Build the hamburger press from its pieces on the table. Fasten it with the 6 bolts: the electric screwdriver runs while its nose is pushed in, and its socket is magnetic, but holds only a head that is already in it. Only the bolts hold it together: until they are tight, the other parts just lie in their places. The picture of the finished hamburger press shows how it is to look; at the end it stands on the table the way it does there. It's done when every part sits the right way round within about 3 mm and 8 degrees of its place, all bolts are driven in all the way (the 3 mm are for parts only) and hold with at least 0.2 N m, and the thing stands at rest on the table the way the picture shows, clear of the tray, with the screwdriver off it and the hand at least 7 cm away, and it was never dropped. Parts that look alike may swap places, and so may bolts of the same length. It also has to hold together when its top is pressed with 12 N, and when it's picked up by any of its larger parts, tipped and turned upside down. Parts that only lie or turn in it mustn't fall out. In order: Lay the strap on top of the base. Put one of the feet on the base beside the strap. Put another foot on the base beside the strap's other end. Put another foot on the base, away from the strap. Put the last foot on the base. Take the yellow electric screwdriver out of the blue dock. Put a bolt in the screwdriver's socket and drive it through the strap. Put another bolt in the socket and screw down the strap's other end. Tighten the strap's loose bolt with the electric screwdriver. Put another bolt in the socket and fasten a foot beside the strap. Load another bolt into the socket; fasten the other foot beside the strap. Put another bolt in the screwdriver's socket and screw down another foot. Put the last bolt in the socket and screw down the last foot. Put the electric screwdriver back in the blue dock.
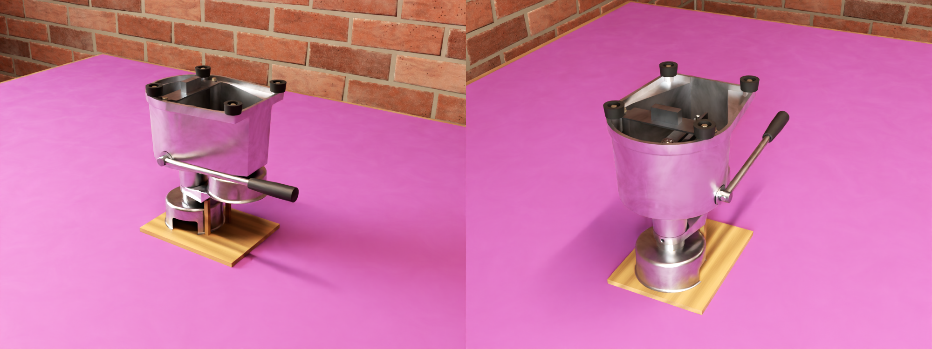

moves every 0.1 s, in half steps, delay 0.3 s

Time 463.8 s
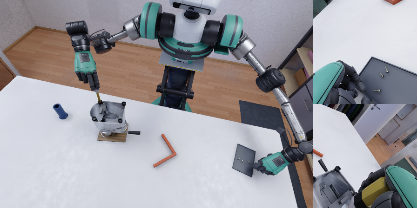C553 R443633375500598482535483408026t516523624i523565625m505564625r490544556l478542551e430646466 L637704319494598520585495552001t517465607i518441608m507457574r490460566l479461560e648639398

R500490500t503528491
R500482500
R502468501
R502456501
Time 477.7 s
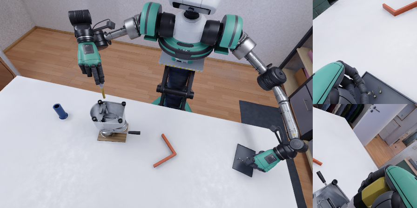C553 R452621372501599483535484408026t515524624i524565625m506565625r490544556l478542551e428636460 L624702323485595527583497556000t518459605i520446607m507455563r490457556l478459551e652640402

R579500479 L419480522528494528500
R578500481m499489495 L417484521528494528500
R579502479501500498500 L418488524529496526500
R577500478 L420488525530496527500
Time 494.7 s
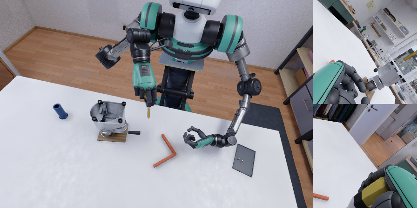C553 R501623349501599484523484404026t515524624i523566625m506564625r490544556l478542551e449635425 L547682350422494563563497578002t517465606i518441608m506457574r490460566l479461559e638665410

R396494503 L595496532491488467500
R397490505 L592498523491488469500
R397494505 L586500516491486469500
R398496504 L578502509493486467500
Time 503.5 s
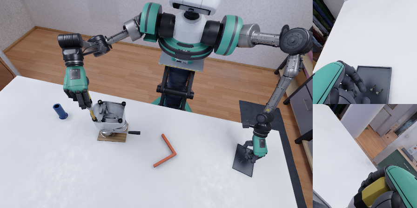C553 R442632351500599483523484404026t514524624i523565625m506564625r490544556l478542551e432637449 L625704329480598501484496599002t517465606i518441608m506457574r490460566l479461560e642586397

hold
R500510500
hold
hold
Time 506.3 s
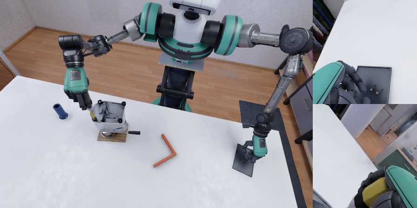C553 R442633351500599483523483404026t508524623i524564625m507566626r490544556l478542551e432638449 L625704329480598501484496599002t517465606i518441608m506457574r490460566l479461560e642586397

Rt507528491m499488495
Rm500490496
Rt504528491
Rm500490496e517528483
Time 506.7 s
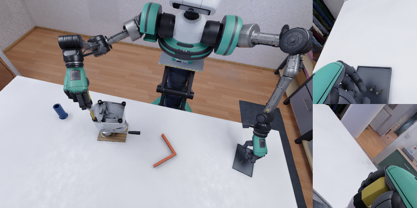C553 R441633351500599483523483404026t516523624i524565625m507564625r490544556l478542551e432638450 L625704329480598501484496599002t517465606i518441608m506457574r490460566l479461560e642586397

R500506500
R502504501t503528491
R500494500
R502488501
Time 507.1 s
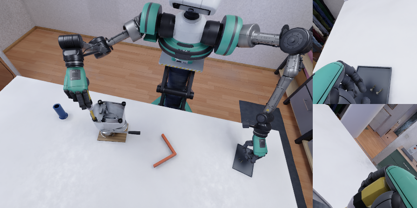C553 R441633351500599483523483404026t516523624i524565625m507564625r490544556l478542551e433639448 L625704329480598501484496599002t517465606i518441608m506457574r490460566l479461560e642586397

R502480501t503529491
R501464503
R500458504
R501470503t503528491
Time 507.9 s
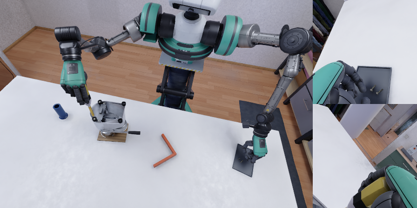C553 R442625351500599484523484404026t516523624i524565625m507564625r490544556l478542551e434637444 L625704329480598501484496599002t517465606i518441608m506457574r490460566l479461560e642586397

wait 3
Rt502529490
hold
hold
Rt502528491
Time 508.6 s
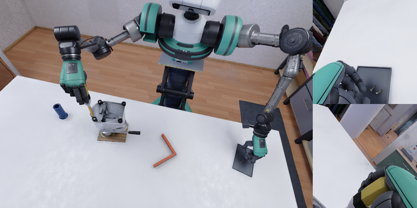C553 R441625351500599484523484404026t516523624i524565625m507564625r490544556l478542551e434637443 L625704329480598501484496599002t517465606i518441608m506457574r490460566l479461560e642586397

hold
hold
hold
hold
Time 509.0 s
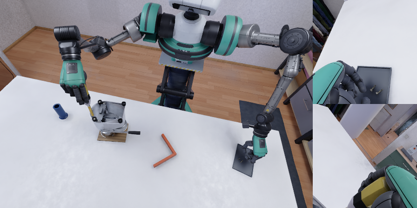C553 R441625351500599484523484404026t515523624i524565625m507564625r490544556l478542551e434637443 L625704329480598501484496599002t517465606i518441608m506457574r490460566l479461560e642586397

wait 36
Ri498484495
hold
hold
Rt502529491
hold
hold
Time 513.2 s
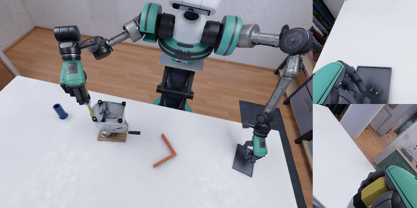C553 R441625351500599484523484404026t515523624i524565625m507564625r490544556l478542551e434637443 L625704329480598501484496599002t517465606i518441608m506457574r490460566l479461560e642586397

Rt503529491
Rt504529491
hold
hold
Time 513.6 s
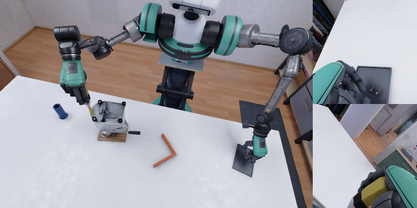C553 R441625351500599484523484404026t514523624i524565625m507564625r490544556l478542551e434637443 L625704329480598501484496599002t517465606i518441608m506457574r490460566l479461560e642586397

hold
hold
hold
Ri497484494
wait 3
Rt504529491
hold
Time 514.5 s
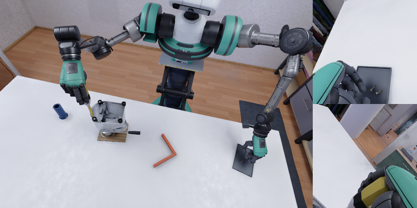C553 R441625351500599484523484404026t515523624i524565625m507564625r490544556l478542551e434637443 L625704329480598501484496599002t517465606i518441608m506457574r490460566l479461560e642586397

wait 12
Rt504529490
hold
hold
Rt504529491
hold
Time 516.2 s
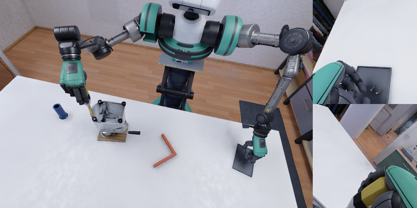C553 R441625351500599484523484404026t515523624i524565625m507564625r490544556l478542551e434637443 L625704329480598501484496599002t517465606i518441608m506457574r490460566l479461560e642586397

hold
hold
hold
hold
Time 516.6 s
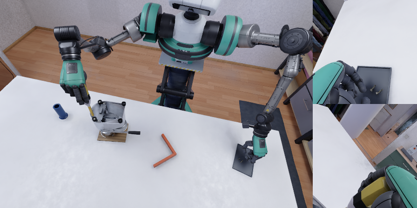C553 R441625351500599484523484404026t516523624i524565625m507564625r490544556l478542551e434637443 L625704329480598501484496599002t517465606i518441608m506457574r490460566l479461560e642586397

hold
hold
hold
hold
hold
hold
hold
hold
hold
Rt503529490
hold
hold
hold
Rt503528491
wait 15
Rt502529490
hold
Rt502528491
Rt503528491 L498502499500502500500
L493506495500504500500
L486514492500508500500
L477522487500512500500e508530490
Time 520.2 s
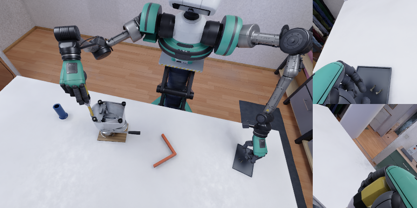C553 R441625351500599484523484404026t515523624i524565625m507564625r490544556l478542551e434637443 L625704329480598501484496599002t517465606i518441608m506457574r490460566l479461560e642586397

L476526484500512500500
L481526488500510500500
L489524496
L497518501e516524502
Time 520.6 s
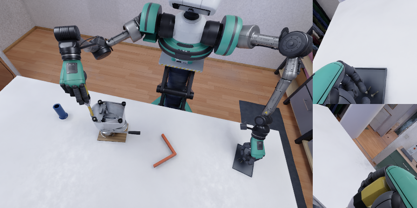C553 R441625351500599484523484404026t515523624i524565625m507564625r490544556l478542551e434637444 L622707327480598503489495599002t517465606i518441608m506457574r490460566l479461560e642590396

L501510503
hold
hold
Rt504528491
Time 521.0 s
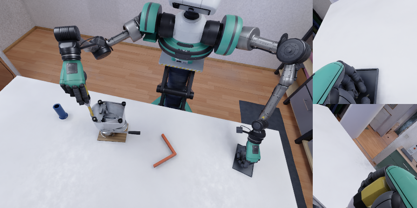C553 R441625351500599484523484404026t515523624i524565625m507564625r490544556l478542551e434636444 L619712326481598504494495600002t517465606i518441608m506457574r490460566l479461560e643596394

L500500500
hold
hold
L502502501i499499501
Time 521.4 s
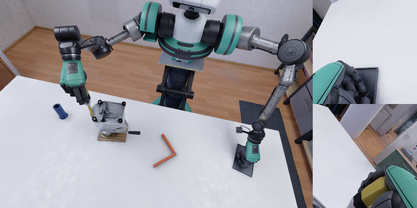C553 R441625351500599484523484404026t515523624i524565625m507564625r490544556l478542551e434636444 L619713326481598503494495600002t517465606i518441608m506457574r490460566l479461560e644596394

hold
L501504503
hold
Lt500497501i500501501
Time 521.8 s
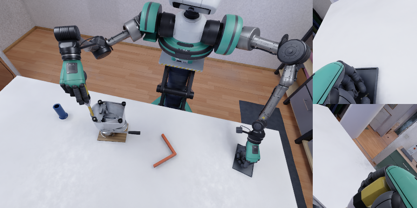C553 R441625351500599484523484404026t515523624i524565625m507564625r490544556l478542551e434636444 L619713326481598503494495600002t517465606i518441607m506457574r490460566l479461560e644597394

L502502501t500498500i500502500
Lt501496498i501504498m500500497r500500497l500500498
Lt501495497i501505497
L499502502m500500497r500500497l501500497
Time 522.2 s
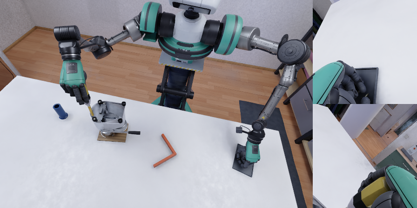C553 R441625351500599484523484404026t515523624i524565625m507564625r490544556l478542551e434636444 L619713326481598503494496600001t517465606i518442607m506457574r490460566l479461560e645597394

Lm500500497r500500497
L499500502t500498500i500503500m500500497l501499498
L500502500m500500497r500500497l500500498
Lm500500497r500500497l500500498
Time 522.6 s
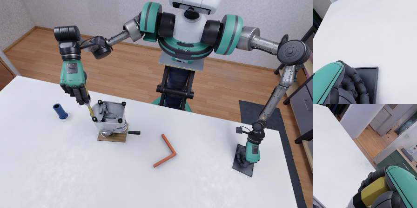C553 R441625351500599484523484404026t515523624i524565625m507564625r490544556l478542551e434636444 L619713326481598503494495600000t518460604i519446605m506457571r490460563l479461558e645597394

L501504503m500500497l500500498
Lt500497499m500500497r499499498l500499498
L501502503t500496499i500503499m500499498
Lm500499498l500499499
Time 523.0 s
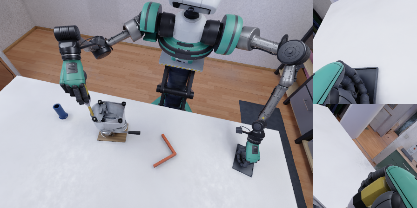C553 R441625351500599484523484404026t515523624i524565625m507564625r490544556l478542551e434636444 L619713325481598503494496600000t518460605i519447606m507456567r491460560l479460554e645597394

Lt500496498i501504498r500499499l500499499
hold
Lr500499499l500499499
Lr500499499
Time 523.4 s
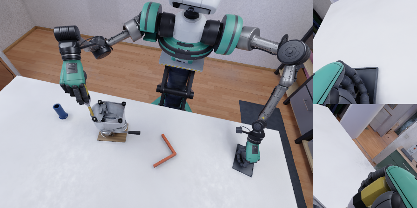C553 R441625351500599484523484404026t515523624i524565625m507564625r490544556l478542551e434636444 L619713326481598503494496600000t518460605i519446606m507456564r490459558l479459553e645597394

Ll500500499
Lr500499499e511508504
Re501500498
Le522516511
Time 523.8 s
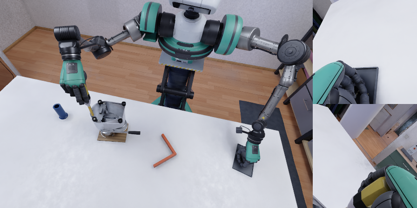C553 R441625351500599484523484404026t515523624i524565625m507564625r490544556l478542551e434636444 L619713326481598503494496600000t518460605i519446606m507455563r490458557l478458552e645597394

hold
Le526520516
Re500506496 Le530526518
Rt503529491 Le531526520
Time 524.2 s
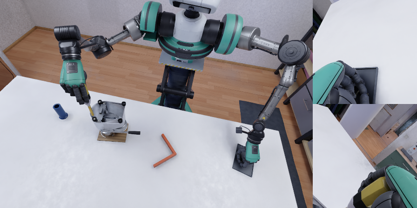C553 R441626351500599484523485404026t515523624i524565625m507564625r490544556l478542551e434636444 L619713326481598503494496600000t518460605i520447606m507455563r490457556l478458551e647599396

Li500504499e529526520
Re500500500 Le527530519
R502492501 L501492503
R501488498t503529490i497484495 L502478501
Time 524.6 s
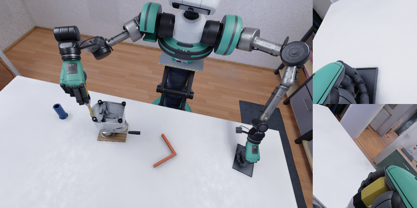C553 R441624351500599484523484404026t515523624i524565625m507564625r490544556l478542551e434636444 L619713325481598503494496600000t518460605i520447606m507455563r490457556l478458551e653602399

R503494499 L499458504501500503500i501505498
R502490501 L495442507502498505500t501495498
R501490503 L488452515508490514500
R501490503 L481472523515484521500
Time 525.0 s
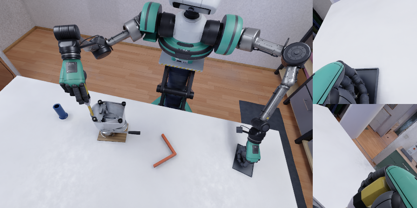C553 R441624351500599484523484404026t515523624i524565625m507564625r490544556l478542551e434636443 L619712326481598503494496600000t517460605i519447607m507455563r490457556l478458551e656604402

R504492501 L480486524519482524500e466456487
R506492502t502528491 L479488522517482524500
R512494502 L481490523517480524500
R516492504 L481486523518478526500i501505497
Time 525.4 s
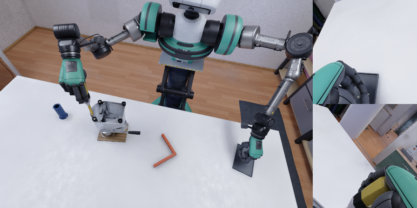C553 R442623351500599484523484404026t515523624i523565625m507564625r490544556l478542551e434635443 L617703329471596507488489599000t518460606i519447607m507455563r490457556l478458551e654595403

R519496505 L480490529519478529500
R521496506 L480490529519480529500
R519496505 L478492528520480527500
R518496505 L477492527520480527500
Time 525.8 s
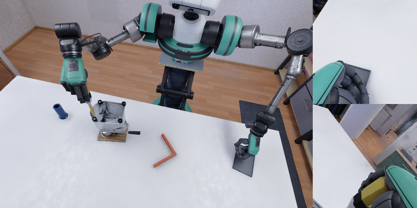C553 R443622351500599484523484404026t515523624i523565625m507564625r490544556l478542551e435636442 L612700333454588513477474594000t518460606i519447607m507455563r490457556l478458551e655593405

R519494505 L477490527518480526500
R523494507 L480490531518480526500
R528494506 L477492532520480527500
R529496507 L475492531520480527500
